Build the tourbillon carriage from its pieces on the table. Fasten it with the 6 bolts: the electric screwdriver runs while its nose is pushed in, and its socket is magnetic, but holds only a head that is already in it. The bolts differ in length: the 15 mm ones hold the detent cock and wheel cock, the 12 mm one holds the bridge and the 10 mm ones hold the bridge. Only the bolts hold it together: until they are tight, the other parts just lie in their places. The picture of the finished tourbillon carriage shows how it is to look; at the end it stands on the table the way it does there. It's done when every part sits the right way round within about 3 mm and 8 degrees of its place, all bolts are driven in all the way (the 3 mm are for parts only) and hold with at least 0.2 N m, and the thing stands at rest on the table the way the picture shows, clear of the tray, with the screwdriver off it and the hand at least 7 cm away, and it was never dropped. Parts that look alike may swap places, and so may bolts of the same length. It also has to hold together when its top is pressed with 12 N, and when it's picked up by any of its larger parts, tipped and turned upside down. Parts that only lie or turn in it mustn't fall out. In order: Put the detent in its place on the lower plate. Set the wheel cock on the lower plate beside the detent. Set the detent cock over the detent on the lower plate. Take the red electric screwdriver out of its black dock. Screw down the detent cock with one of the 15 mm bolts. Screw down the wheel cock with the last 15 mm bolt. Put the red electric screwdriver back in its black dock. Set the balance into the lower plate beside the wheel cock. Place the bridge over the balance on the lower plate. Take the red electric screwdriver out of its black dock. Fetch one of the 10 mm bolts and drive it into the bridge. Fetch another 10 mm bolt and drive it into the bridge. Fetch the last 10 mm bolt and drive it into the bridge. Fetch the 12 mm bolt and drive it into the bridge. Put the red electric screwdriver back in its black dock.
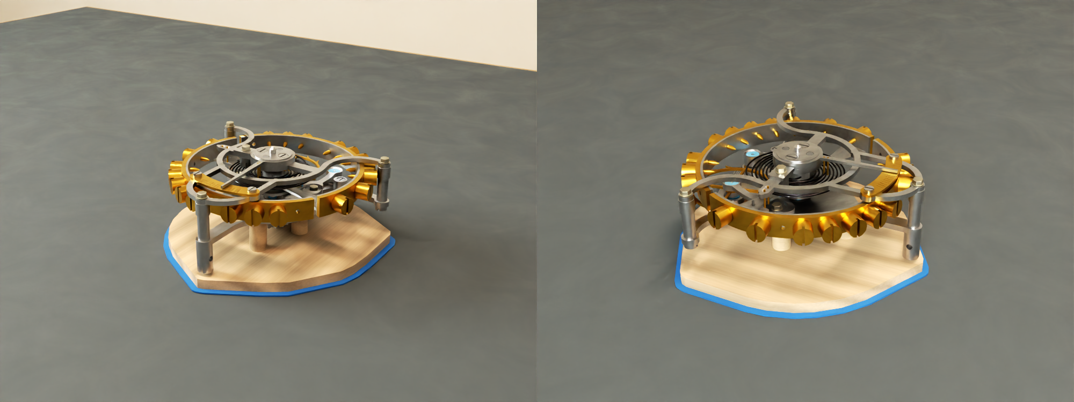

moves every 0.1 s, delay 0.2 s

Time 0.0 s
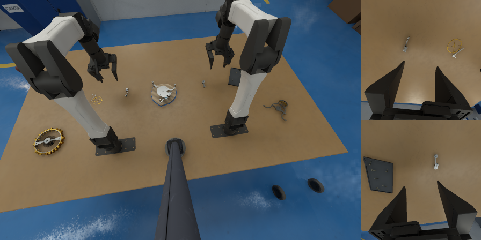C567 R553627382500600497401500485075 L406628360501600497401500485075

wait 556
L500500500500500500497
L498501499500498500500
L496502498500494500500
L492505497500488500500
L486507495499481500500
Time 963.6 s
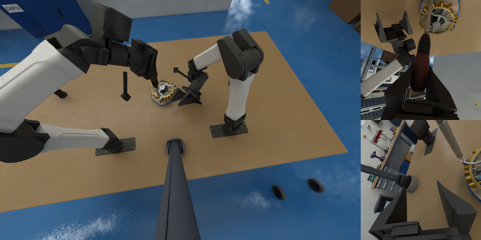C567 R494626326446533423455566560075 L472596341551570550427505569034

hold
hold
hold
hold
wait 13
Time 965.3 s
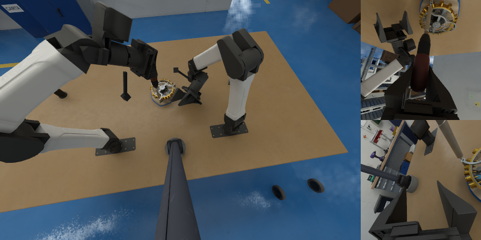C567 R494626326446533423455566560075 L472596341551570550427505569034

hold
hold
hold
hold
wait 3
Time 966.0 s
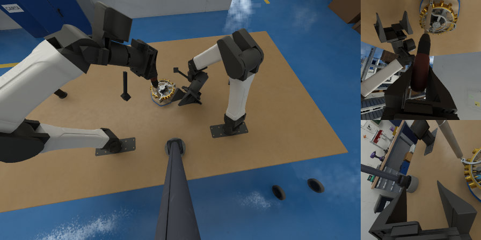C567 R494626326446533423455566560075 L472596341551570550427505569034

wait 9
L506482507507500495500
L505483508
L504485509
L505486508
L504488508
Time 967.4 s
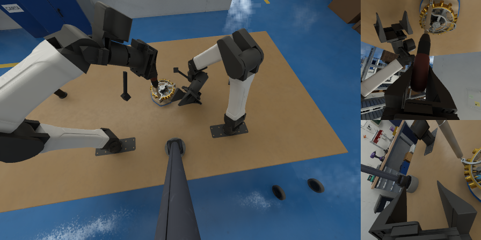C567 R494626326446533423455566560075 L472596341551570550427504569034

L504489507506500496500
L504489507505500496500
L505488508
L506488508
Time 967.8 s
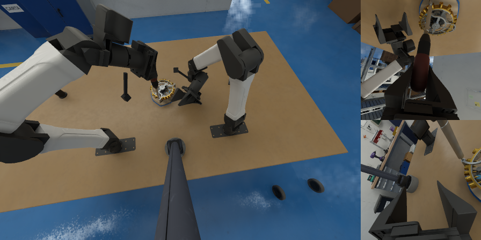C567 R494626326446533423455566560075 L472597341551570550427505568034

L507487508
L507486509
L508486509
L508485509
L508484509507501495500
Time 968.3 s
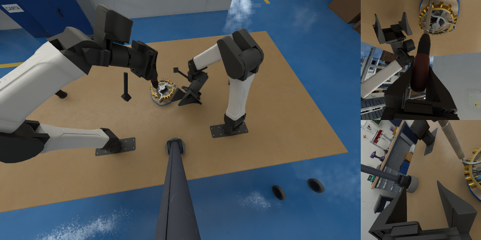C567 R494626326446533423455566560075 L472597342551570549427505569034

hold
L507482508
L507483508507500495500
hold
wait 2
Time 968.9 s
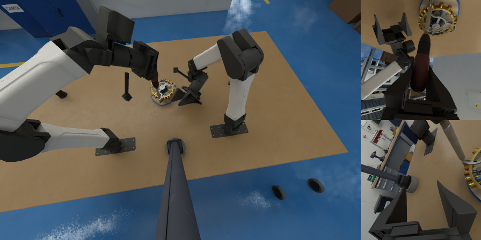C567 R494626326446533423455566560075 L473598342551571549428505569034

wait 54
L505488505505500496500
L502495502503500498500
L499502498502500500500
L497507493500500502500
L496508492498500502500
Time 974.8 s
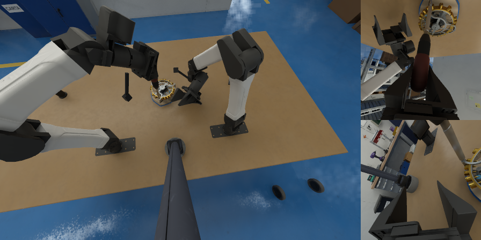C567 R494626326446533423455566560075 L472599342551571549428504569034

hold
L497508494
L497508493
hold
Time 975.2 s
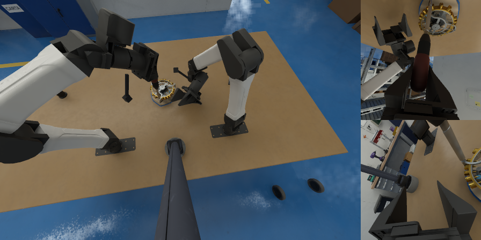C567 R494626326446533423455566560075 L472599341551570550428503569034

hold
hold
hold
hold
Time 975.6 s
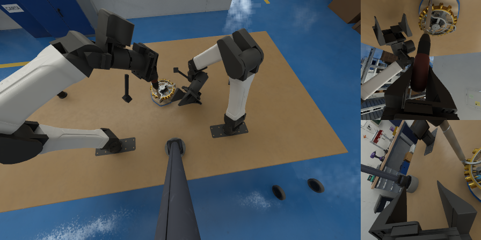C567 R494626326446533423455566560075 L472599341551570550428503569034

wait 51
L496509494
L494513493496500504500
L492517490494500505500
L489522488492500507500
L487528485489500509500
L483534482487500511500
L481539478484500513500
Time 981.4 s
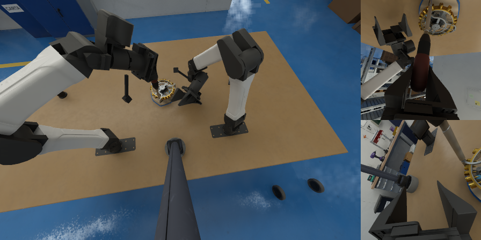C567 R494626326446533423455566560075 L472599341551570551428503569034

L478544474482500515500
L477547471480500516500
L476547471
L476546471
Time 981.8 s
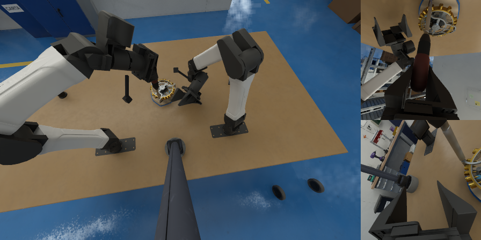C567 R494626326446533423455566560075 L472600341550570550427502569034

L477546470480500516500
hold
hold
L476546471
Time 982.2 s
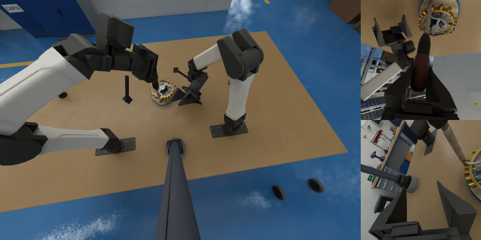C567 R494626326446533423455566560075 L472600341550570551428502569034

hold
hold
hold
L476546471
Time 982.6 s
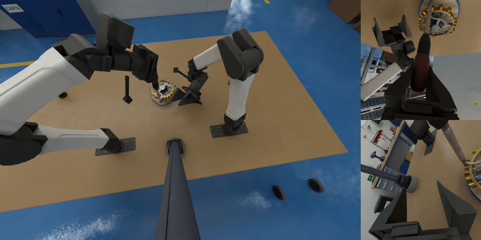C567 R494626326446533423455566560075 L472600341550570551427502569034

hold
L477546470
hold
L476546471
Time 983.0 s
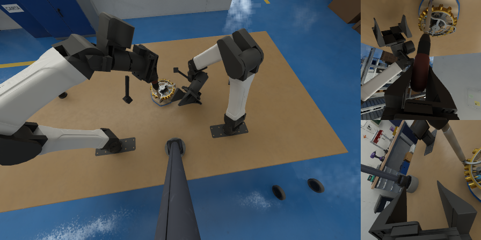C567 R494626326446533423455566560075 L472600341550570551427502569034

hold
hold
hold
L476546471
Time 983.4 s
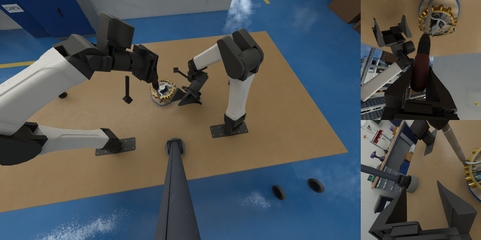C567 R494626326446533423455566560075 L472601341550570551427502569034

hold
L477546470
hold
hold
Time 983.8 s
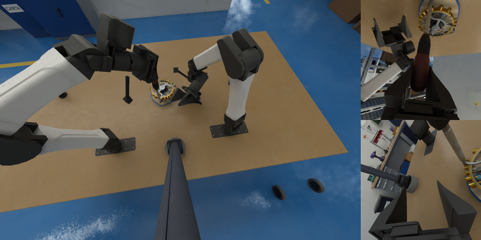C567 R494626326446533423455566560075 L472601341550570551427502569034

L476546471
hold
L477546470
hold
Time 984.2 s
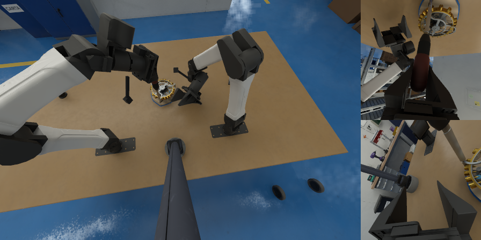C567 R494626326446533423455566560075 L472601341550570551427502569034

L476546471
hold
hold
hold
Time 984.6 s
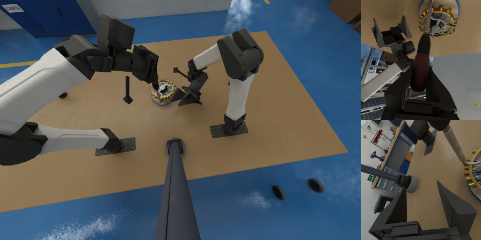C567 R494626326446533423455566560075 L472601341550570551427502569034

hold
hold
L477546470
hold
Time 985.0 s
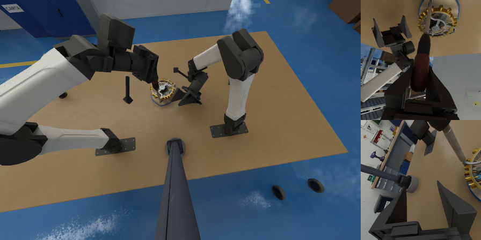C567 R494626326446533423455566560075 L472601341549571551427502568034

hold
hold
hold
hold
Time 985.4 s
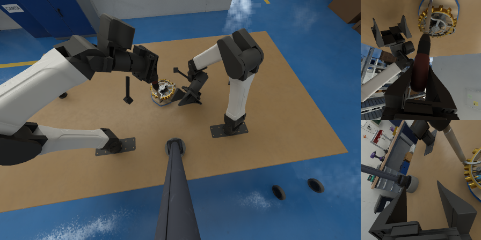C567 R494626326446533423455566560075 L472601341550570551427502568034

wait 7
L478544471481501516500
L483534478485501512500
L489522486490500508500
L495509493495500504500
L499496501500500500500
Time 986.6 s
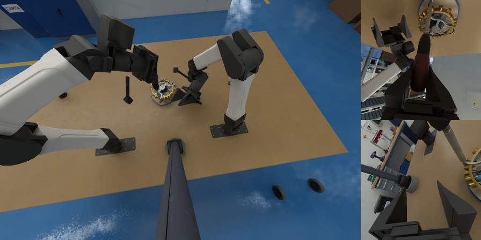C567 R494626326446533423455566560075 L472601341550570551427503568034

L504485506505500497500
L507476511509500494500
L508470513511500493500
L510466514512500492500
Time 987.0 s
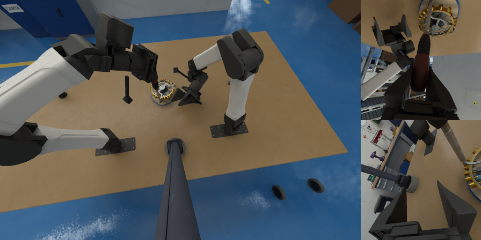C567 R494626326446533423455566560075 L472599341551569551427504568034

L510462516514500491500
L512458517515500490500
L512455519516500489500
L513452520518500488500
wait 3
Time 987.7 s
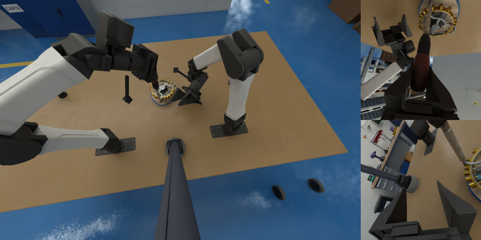C567 R494626326446533423455566560075 L472598341552568552427504568034

hold
hold
hold
hold
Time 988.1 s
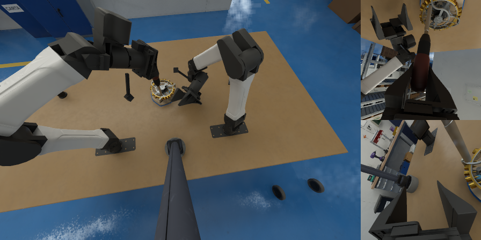C567 R494626326446533423455566560075 L474596343554565554427503568034

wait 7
L507465512
hold
hold
hold
hold
hold
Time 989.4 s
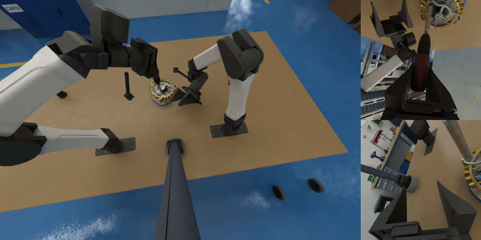C567 R494626326446533423455566560075 L474594343554563555427503568034

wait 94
R500500501499500500460
R502501504502500501460 L509473511510498491500
R505503508507498502460 L514473512509496488500
R513507517514496504460 L521475513507493484500
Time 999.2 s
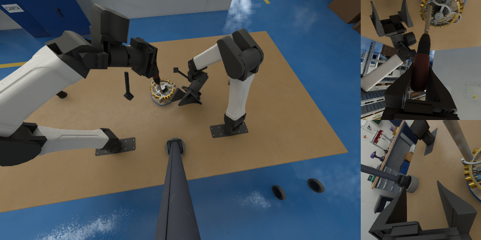C567 R494626327446533423455566560061 L474594343555563555427503568034

R521510527522494507477 L527479512505490480500
R530514535528492508500 L533480512503487476500
R537517541532490508500 L538479513501485472500
R543520543534488505500 L538477513500485471500
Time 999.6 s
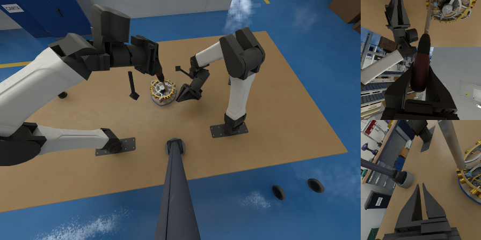C567 R499629333447544428449551569009 L480592345557556561422513561034

R548520544534488503500 L535475511501486471500
R552519543532487500500 L528474508502490476500
R554515543530487498500 L521475507504493481500
R555512541527487496500 L514475506505496486500
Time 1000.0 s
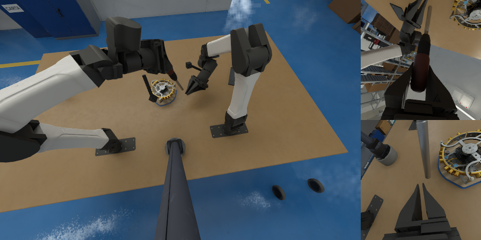C567 R513635348452567443437518575009 L490593347558546568418537545034

R557511539525488494500 L510475506
R560511536523489493500 L508475506
R562511535521489491500
R564508533519489489500
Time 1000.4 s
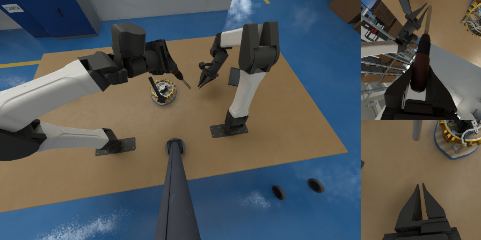C567 R532640362463585462427499568009 L492593347558543569419543540034

R566506531518489488500
R568504528515490487500 L507474506507499491500
R569502524513491486500
R565501520511492486500
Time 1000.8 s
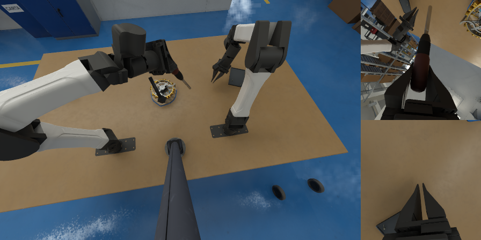C567 R554643373479595479418494557009 L492593347558543569419543540034

R560502516509492487500
R548505511506494489500 L507474506
R536507507504496492500
R522509505503498495500
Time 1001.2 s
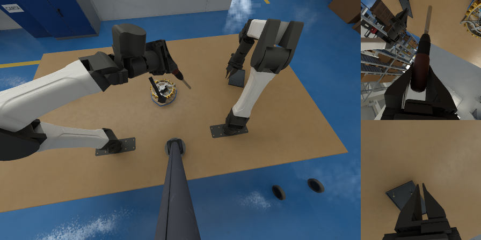C567 R576643379496599490413501549009 L492593347558543569419543540034

R511509503
R504508501
hold
hold
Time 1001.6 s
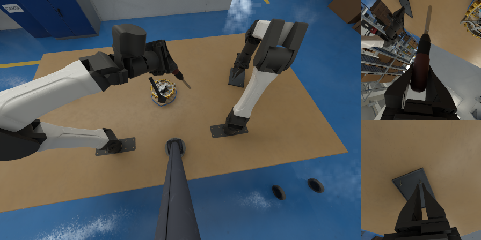C567 R583646381502600494412504547009 L493593347558543569419543540034

hold
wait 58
R501506499
R502510499
R502514498
